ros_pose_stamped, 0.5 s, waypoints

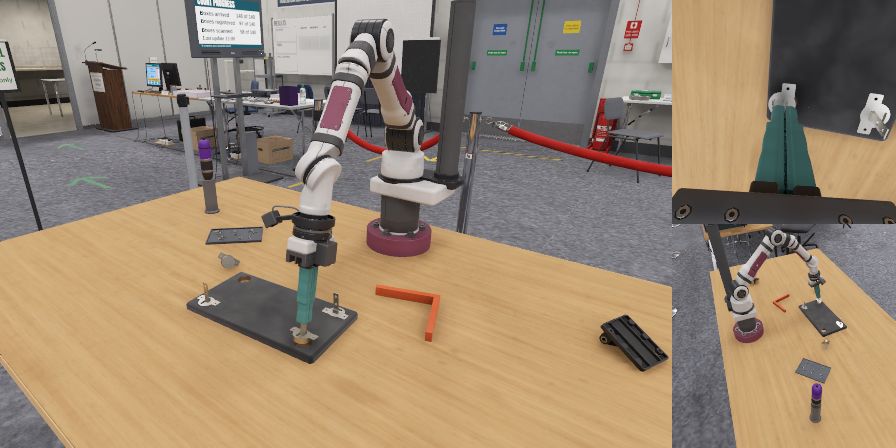R 472 92 824, 20 2 -98, -97 -11 -20, 0. Camera 907 504 1232, -73 -57 -38, -62 79 0
pose: {position: {x: 0.4719, y: 0.0921, z: 0.8244}, orientation: {x: -0.740, y: 0.664, z: -0.068, w: 0.076}}
gripper: {position: 0.0002}

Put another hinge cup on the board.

pose: {position: {x: 0.4698, y: 0.0928, z: 0.8181}, orientation: {x: -0.741, y: 0.664, z: -0.068, w: 0.075}}
